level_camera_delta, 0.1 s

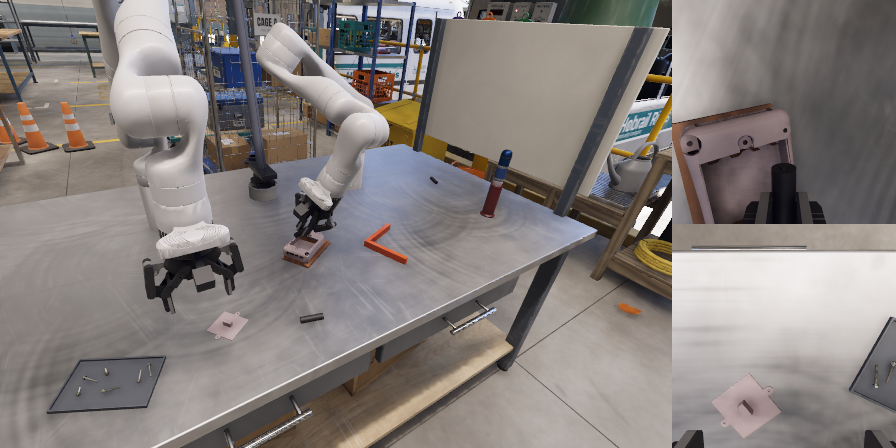R -205 412 428, 0 100 0, -85 0 -52, 85. L -54 467 757, -41 89 20, -73 -45 51, 13. Camera 554, 3 52 86, 100 -6 0

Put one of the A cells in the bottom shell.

R500500500 L491510503500489502494
